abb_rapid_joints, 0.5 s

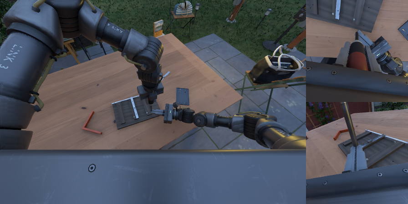R joints 36 32 -92 85 8 26 -140, 426 0 93, 17 98 -10, 99 -17 0, 1. L joints 103 -3 -118 106 -59 4 37, 429 11 225, 1 0 -100, 34 -94 0, 32. Torso joints 833. Base. Head 0 60. Camera 117 0 751, 50 0 -87, 0 -100 0
T_ROB_R: MoveAbsJ [36.3,31.9,-92.3,85.3,7.6,25.6,-140.5], vmax, fine, tool0;
T_ROB_R: g_MoveTo 1.4;
T_ROB_L: MoveAbsJ [103.0,-2.9,-118.4,106.3,-58.8,4.3,37.3], vmax, fine, tool0;
T_ROB_L: g_MoveTo 31.5;
Set_torso [832.6];
Set_base [0.0,0.0,0.0];
Set_head [-0.1,60.0];

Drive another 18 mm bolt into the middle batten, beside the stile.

T_ROB_R: MoveAbsJ [36.1,31.8,-92.2,85.1,7.9,26.4,-140.4], vmax, fine, tool0;
T_ROB_R: g_MoveTo 0.0;
T_ROB_L: MoveAbsJ [103.4,-2.8,-118.0,107.0,-58.9,4.3,37.8], vmax, fine, tool0;
T_ROB_L: g_MoveTo 10.4;
Set_base [-0.1,0.0,0.0];
Set_head [0.0,60.0];
